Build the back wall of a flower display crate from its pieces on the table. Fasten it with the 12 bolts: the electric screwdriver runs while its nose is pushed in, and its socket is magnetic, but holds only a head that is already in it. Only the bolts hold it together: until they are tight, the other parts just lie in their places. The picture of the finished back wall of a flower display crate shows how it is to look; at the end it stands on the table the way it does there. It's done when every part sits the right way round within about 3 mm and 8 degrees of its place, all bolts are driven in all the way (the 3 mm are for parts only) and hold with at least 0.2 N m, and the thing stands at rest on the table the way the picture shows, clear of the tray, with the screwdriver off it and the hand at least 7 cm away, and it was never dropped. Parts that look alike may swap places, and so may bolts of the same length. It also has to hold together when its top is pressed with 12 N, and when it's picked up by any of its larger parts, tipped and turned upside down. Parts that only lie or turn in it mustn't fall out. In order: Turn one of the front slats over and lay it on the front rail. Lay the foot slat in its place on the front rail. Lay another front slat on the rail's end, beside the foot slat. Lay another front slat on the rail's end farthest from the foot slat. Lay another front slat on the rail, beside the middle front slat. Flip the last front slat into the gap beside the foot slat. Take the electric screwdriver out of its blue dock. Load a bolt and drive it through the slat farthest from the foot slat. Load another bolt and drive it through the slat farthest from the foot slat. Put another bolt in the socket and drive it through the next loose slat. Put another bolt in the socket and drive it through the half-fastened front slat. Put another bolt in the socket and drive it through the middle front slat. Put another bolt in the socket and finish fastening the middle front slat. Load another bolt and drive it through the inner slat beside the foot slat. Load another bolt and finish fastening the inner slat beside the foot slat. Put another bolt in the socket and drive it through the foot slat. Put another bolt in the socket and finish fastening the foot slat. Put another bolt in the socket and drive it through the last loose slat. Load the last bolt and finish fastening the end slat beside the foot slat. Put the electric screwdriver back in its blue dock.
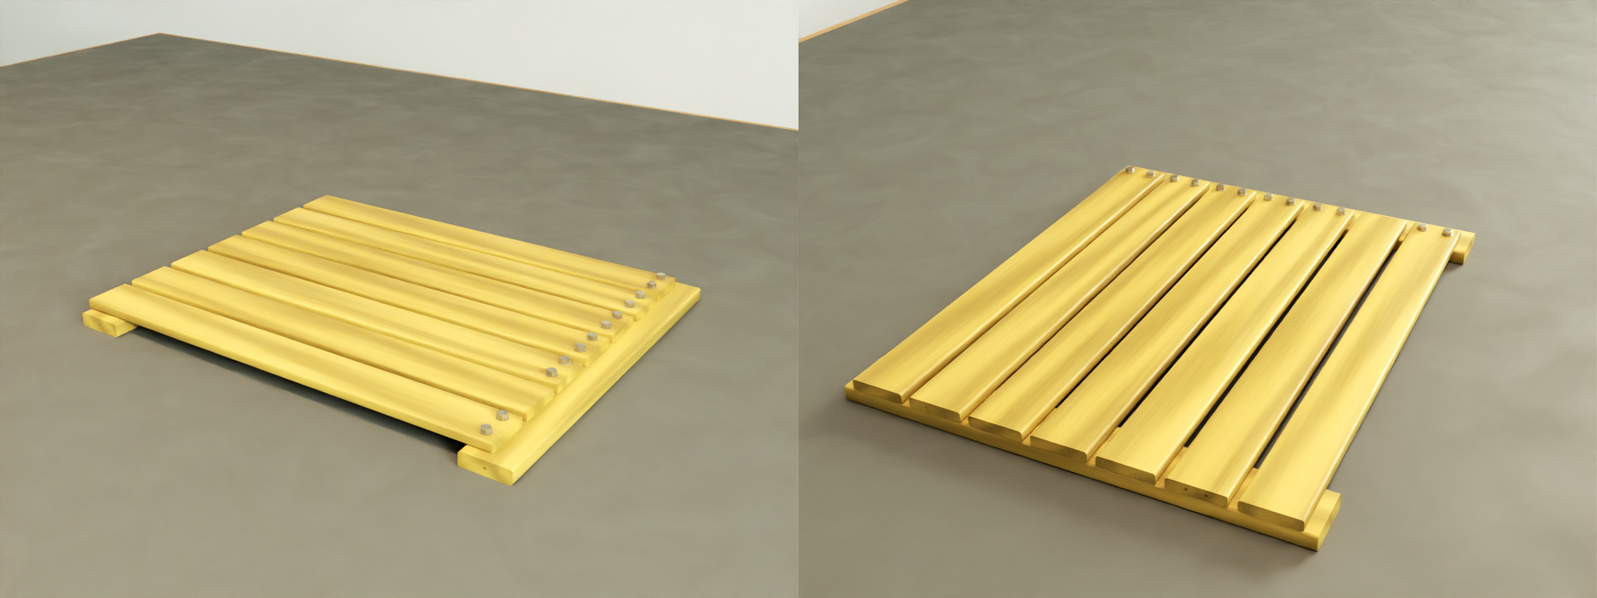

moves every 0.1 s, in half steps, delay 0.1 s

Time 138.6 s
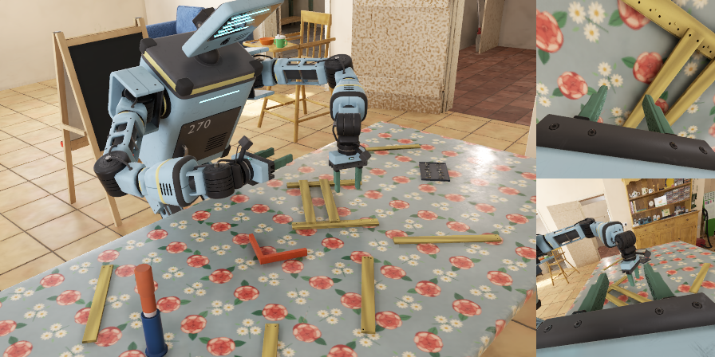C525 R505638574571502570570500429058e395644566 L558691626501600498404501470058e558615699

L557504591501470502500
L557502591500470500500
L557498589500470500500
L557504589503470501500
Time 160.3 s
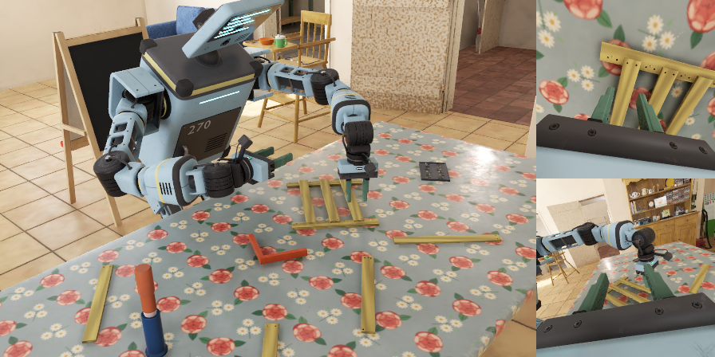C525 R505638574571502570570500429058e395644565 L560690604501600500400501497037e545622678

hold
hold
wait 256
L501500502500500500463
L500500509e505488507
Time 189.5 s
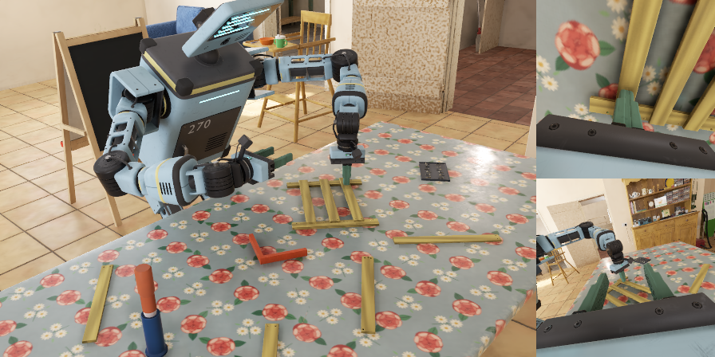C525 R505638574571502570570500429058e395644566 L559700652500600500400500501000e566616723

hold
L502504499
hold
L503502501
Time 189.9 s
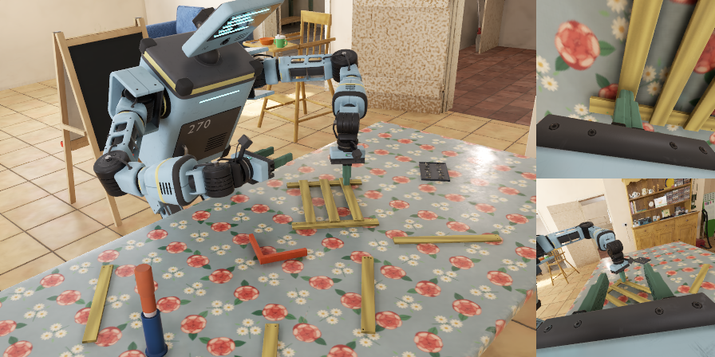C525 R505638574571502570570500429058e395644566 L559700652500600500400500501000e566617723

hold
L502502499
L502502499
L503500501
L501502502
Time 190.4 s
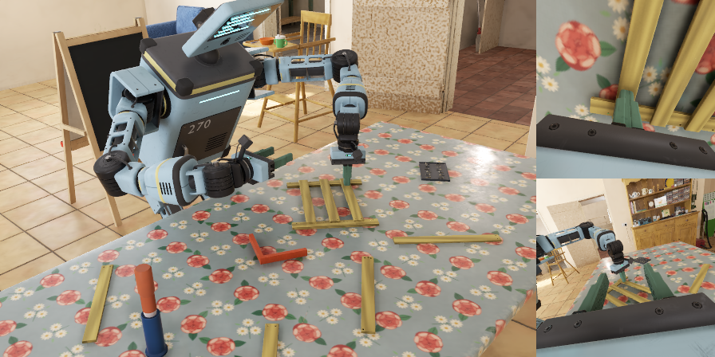C525 R505638574571502570570500429058e395644566 L560700652500600500400500501000e566617723

L500502500
hold
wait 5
Le503588527
hold
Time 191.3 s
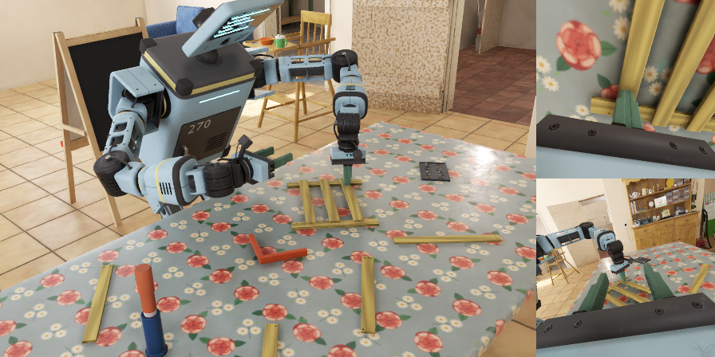C525 R505638574571502570570500429058e395644566 L560700652500600499400500501000e566622724

L507500506
L503490503
L500478500
L499464498
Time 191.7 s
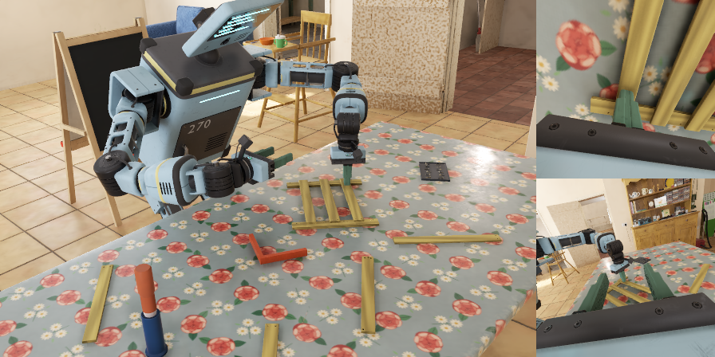C525 R505638574571502570570500429058e395644566 L560699652500600499400500501000e566627727

L500456500
L502452499
L502458499
L500468500
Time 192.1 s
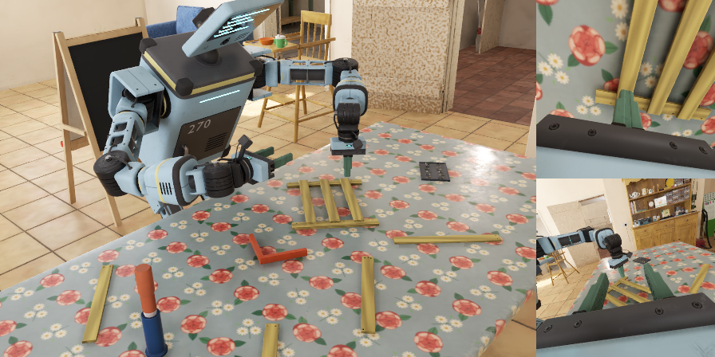C525 R505638574571502570570500429058e395644566 L560690652500600499400500501000e567623728

L501478502
hold
L500498500
hold
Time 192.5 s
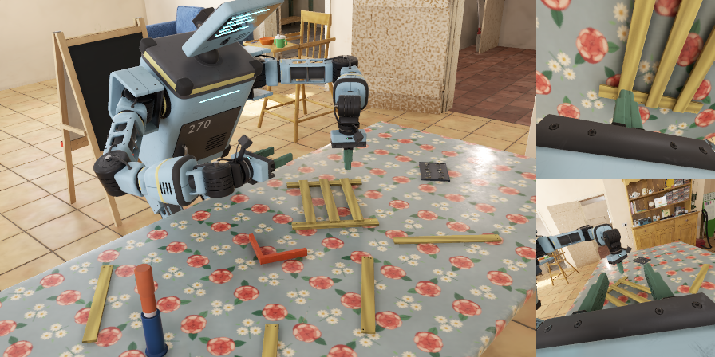C525 R505638574571502570570500429058e395644566 L560686652500600499400500501000e567622729

hold
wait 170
L500500500500500500540
R500494500 L500500489500500500540
R500484500 L500502476500500500540
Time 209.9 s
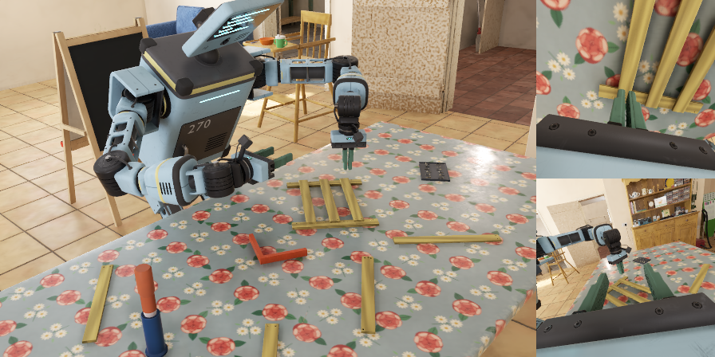C525 R505637574571502570570500429058e395644566 L560686651500600499400500501019e567622728

R499470498 L500506456500502500539
R499460498 L499508437
R500452500 L498510420500504500500
R500452500 L498512411
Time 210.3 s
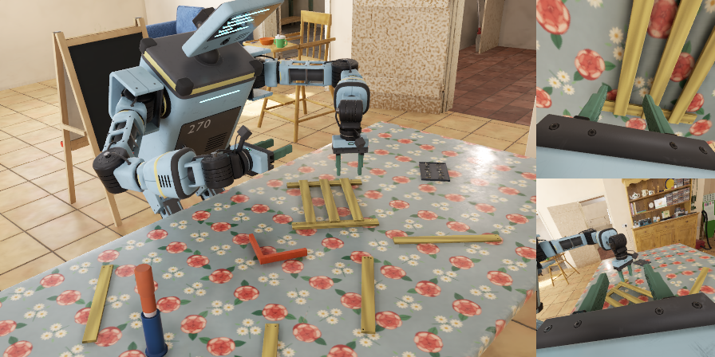C525 R505631574571502570570500429058e395641565 L560687641500600500400500502058e565623719

R500462500 L499512409499504498500
R500474500 L499512409499504498500
R501486502 L499512409499504498500
L501512408
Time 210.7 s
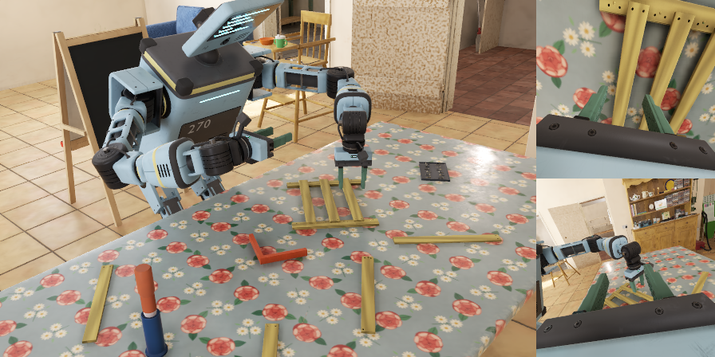C525 R505623574571502570570500429058e396638564 L559690618500600500400500505058e557626695

R500500500 L501510412499504498500
L500510421
L500508441
L500504461497502499500
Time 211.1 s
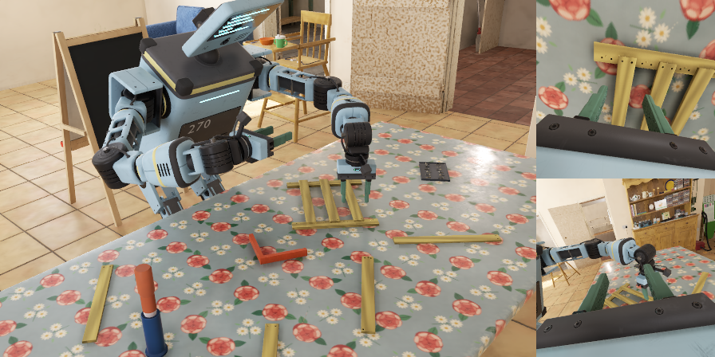C525 R505623574571502570570500429058e396638564 L559692602500600501400500507058e543629676

L502502479
hold
L501500497
hold
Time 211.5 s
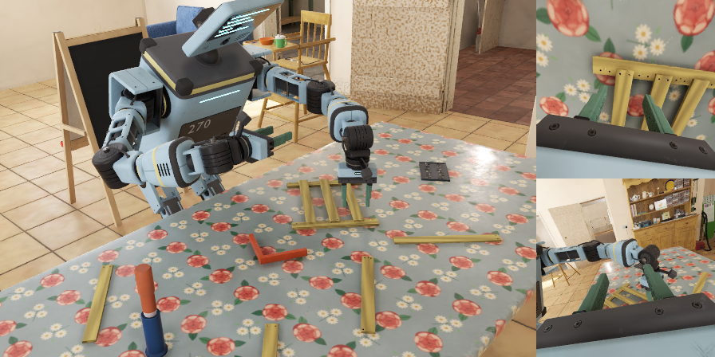C525 R505623574571502570570500429058e396638564 L559693599500600499400500508058e540629674

hold
hold
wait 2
B501498500
B501496500
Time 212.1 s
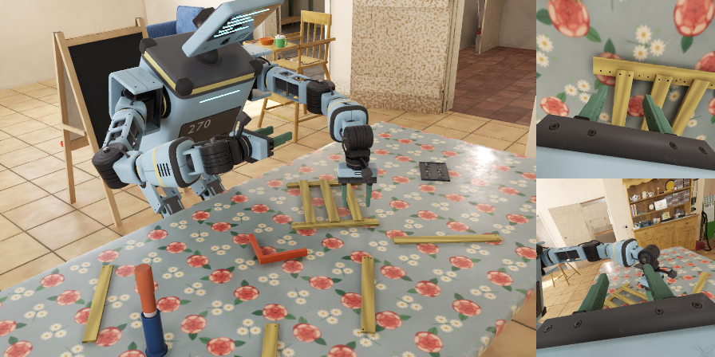C525 R505623574571502570570500429058e396638564 L559692599500600499400501508058e540629674

B502494500
B503491500
L500500500 B504488500
B505486500
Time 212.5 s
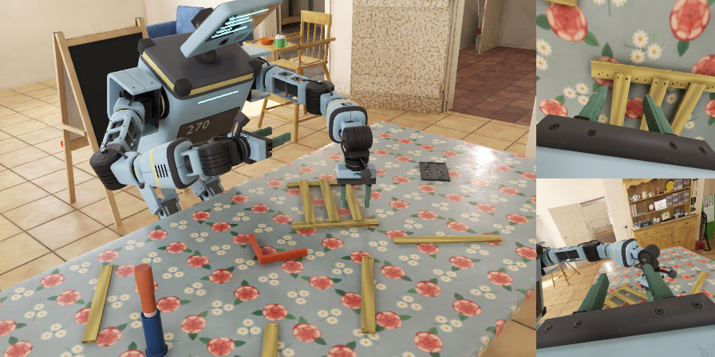C525 R504623571571502570570500429058e394638561 L558692596500600499400501508058e538629670

B506484500
B506481500
B507479500
B508477500
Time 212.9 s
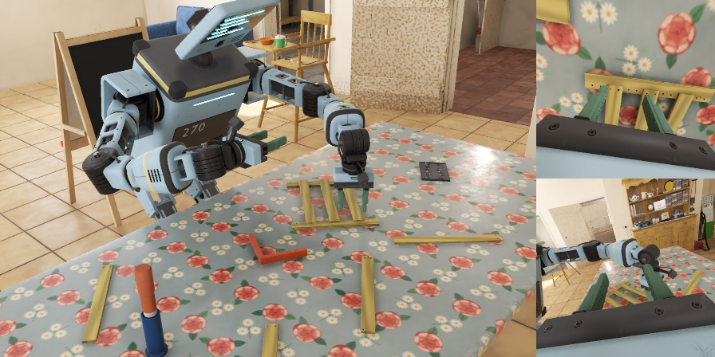C525 R501623565571502570570500429058e392638555 L555692590500600499400500508058e535629665

B508475500
B509473500
B510471500
B510469500
